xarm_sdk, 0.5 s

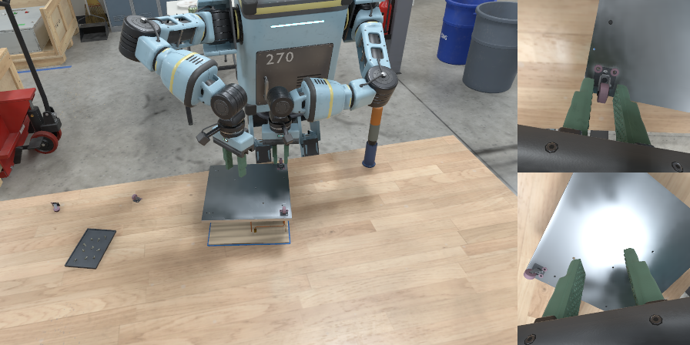R 480 -268 233, 0 0 -100, -82 -58 0, 42. L 350 -110 141, 0 0 -100, -19 -98 0, 22. Base. Camera 1379 -349 927, -77 12 -62, 19 98 -4
right.set_servo_cartesian([480.2, -268.5, 233.2, -180.0, 0.1, -54.8])
right.set_gripper_position(322)
left.set_servo_cartesian([349.7, -110.3, 140.6, -179.8, 0.1, -10.9])
left.set_gripper_position(170)
base.move(0.0, 0.0, 0.0)

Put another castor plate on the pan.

right.set_servo_cartesian([462.9, -300.4, 218.0, -180.6, 1.8, -53.5])
right.set_gripper_position(168)
left.set_servo_cartesian([348.8, -109.7, 155.2, -179.8, 0.1, -10.9])
base.move(0.0, -0.2, 0.0)
